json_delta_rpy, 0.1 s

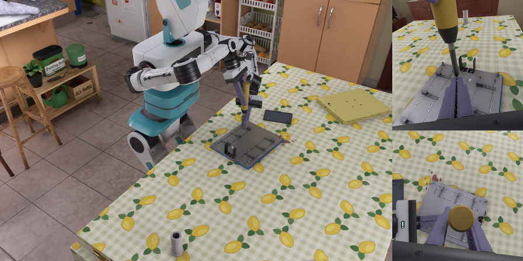R 425 49 255, 42 3 -91, 5 -100 -1, 31. L 414 65 97, 27 -83 -49, -95 -31 1, 2. Base. Camera 1045 -1211 1153, -46 65 -61, 82 57 -2

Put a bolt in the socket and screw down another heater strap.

{"right": {"position": {"x": -0.4, "y": -0.9, "z": 0.0}, "rotation": {"roll": 0.3, "pitch": 0.4, "yaw": -6.5}, "grip": 0.00}, "left": {"position": {"x": -0.5, "y": -0.7, "z": 1.0}, "rotation": {"roll": 0.0, "pitch": -0.3, "yaw": 0.0}, "grip": 0.00}}
